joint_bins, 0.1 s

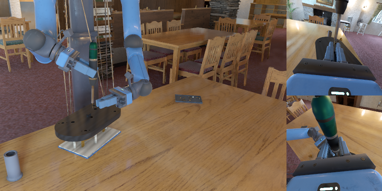R joints 13 16 100 59 -92 119, 591 -135 289, 38 79 -48, 90 -43 0, 30. L joints -14 21 51 95 -61 71, 580 -108 152, 26 -96 -7, -97 -26 -1, 11. Torso joints 724. Base. Camera 1478 -372 573, -83 41 -38, 43 90 3

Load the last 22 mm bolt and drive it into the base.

128 128 128 128 128 128 1 135 121 144 113 123 131 45 128 128 128 128
